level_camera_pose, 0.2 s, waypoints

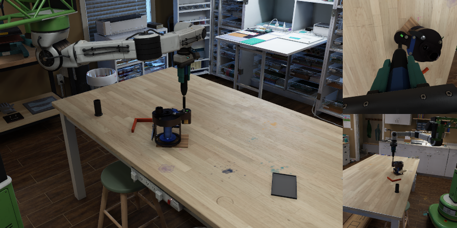R 46 582 1551, 0 100 0, -67 0 -74, 32. Base. Camera 896, -1 44 90, 100 2 0
R512645638500600500433500426032 B500500500

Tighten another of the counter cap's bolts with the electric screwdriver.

R512646638500600500433500426000
